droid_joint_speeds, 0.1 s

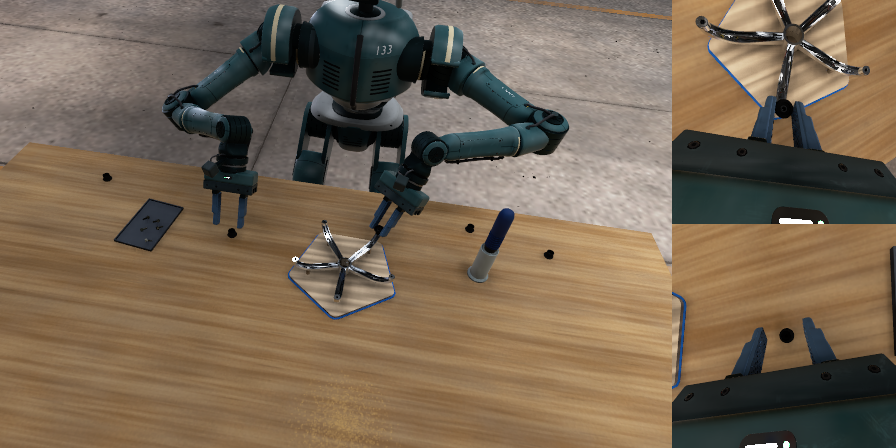R joints 48 47 -44 114 -135 92 48, 518 -235 52, 50 0 -87, -1 -100 0, 46. L joints 81 50 -84 117 -110 62 33, 483 113 69, 40 -36 -84, -61 -79 5, 21. Torso joints 253. Base. Camera 1185 67 808, -68 -5 -73, -15 99 6

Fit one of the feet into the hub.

[0.02, 0.00, 0.01, 0.00, 0.02, 0.02, -0.01, 0.58, -0.12, 0.17, 0.09, -0.04, 0.24, -0.34, -0.13, 0.82, -0.010, 0.000, 0.000, 0.00]
